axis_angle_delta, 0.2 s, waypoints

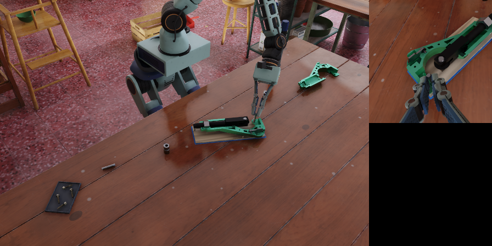R 500 32 58, 32 -62 -72, -89 -45 -1, 8. Base. Camera 1043 -822 880, -56 49 -68, 66 75 0

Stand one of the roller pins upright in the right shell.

position: 0.0 0.0 -0.1; gripper: 0.0
